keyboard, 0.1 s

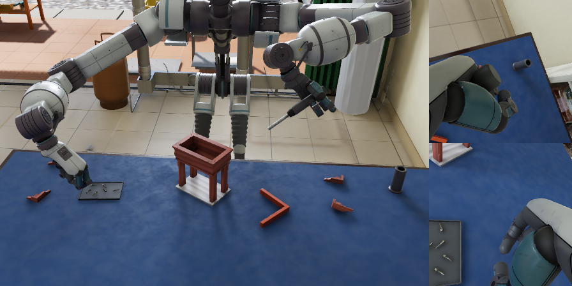R -465 926 1156, -13 98 17, 86 19 -48, 6, tips 24 38 133, 27 75 135, 8 55 93. L 366 713 1238, 46 45 -77, -38 -69 -62, 0, tips 48 -77 128, 30 -51 81, 8 -50 81. Base. Camera 1803, 0 55 83, 100 0 0

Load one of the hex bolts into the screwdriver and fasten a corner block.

R> d3 f10 w10 k1 q2 l2 x6 thumb 0 7 -2 index 1 -5 -3 L> a23 f2 w3 i1 q3 j4
